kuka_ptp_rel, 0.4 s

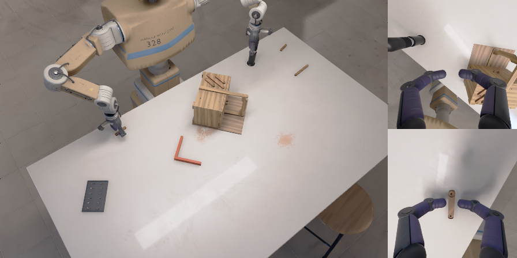R joints 104 72 -126 125 -67 -11 -51, 263 -412 767, 0 0 -100, -98 -18 0, 19, tips 0 -19 129, 0 17 129. L joints 143 37 -129 105 -75 35 -70, 385 325 1007, 1 0 -100, 78 -63 0, 22, tips 0 19 130, 0 -19 131. Torso joints 436. Base. Camera 1191 -621 2135, -44 33 -84, 59 81 0

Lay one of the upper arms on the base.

R: PTP_REL {A1 -1.19, A2 -0.46, A3 -0.20, A4 -1.33, A5 1.28, A6 -0.39, A7 -1.01}
R: GRIP(25.7)
